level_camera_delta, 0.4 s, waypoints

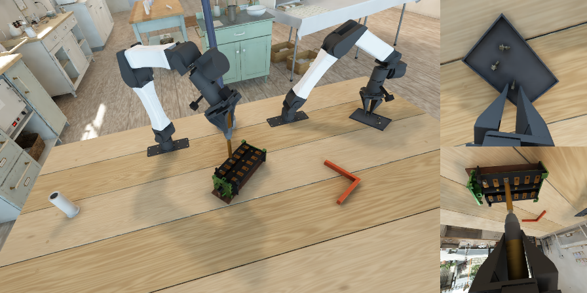R -25 444 531, 53 79 -31, 50 0 87, 30. L 630 665 819, -5 99 -12, -97 -2 24, 21. Camera 682, -8 70 71, 99 11 0

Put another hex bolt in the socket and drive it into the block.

R506499505500498499495 L500495500500500500499
